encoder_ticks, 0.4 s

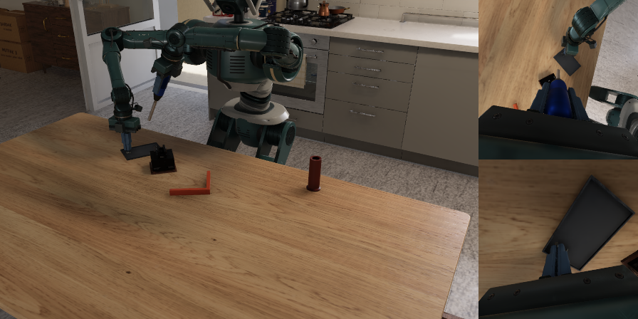R joints 97 54 -125 109 -96 61 -143, 408 -266 783, 0 0 -100, -32 95 0, 2. L joints 114 24 -97 97 -59 64 -10, 427 -42 1069, 0 -47 -88, -99 -15 8, 35. Torso joints 354. Base. Camera 1499 1044 1551, -73 -52 -45, -58 82 0
3149,2661,621,3289,954,2737,421,2,3345,2318,942,3156,1378,2772,1934,35,354,0,0,2048

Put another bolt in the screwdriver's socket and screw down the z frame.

3146,2703,688,3272,1104,2725,539,0,3297,2270,907,3155,1322,2705,1961,0,354,0,0,2048
